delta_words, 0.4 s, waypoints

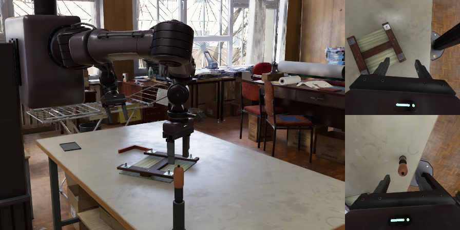R 18 390 1167, 0 100 0, -58 0 -82, 70. L -256 396 1757, 30 86 -42, -83 1 -56, 70. Base. Camera 651, 0 21 98, 100 0 0

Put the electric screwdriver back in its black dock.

done
